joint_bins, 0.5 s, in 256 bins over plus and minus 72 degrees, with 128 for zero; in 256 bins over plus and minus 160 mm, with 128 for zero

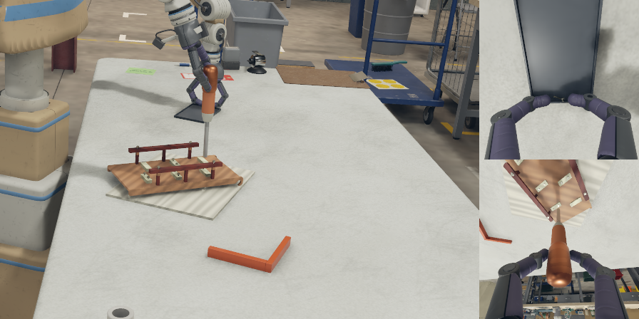R joints 106 10 -105 81 -68 -7 64, 537 -108 249, 43 7 -90, -13 99 2, 29, tips 0 -23 145, 0 22 145. L joints 74 54 -107 78 -57 -4 111, 372 451 5, 1 0 -100, -100 6 -1, 25, tips 0 21 130, 0 -20 131. Torso joints 531. Base. Camera 1030 -1779 739, -22 91 -36, 96 27 9

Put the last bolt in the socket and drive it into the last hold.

128 128 128 128 128 128 128 28 128 128 128 128 128 128 127 127 128 126 129 128 127 30 128 124 127 128 134 126 128 128 128 128
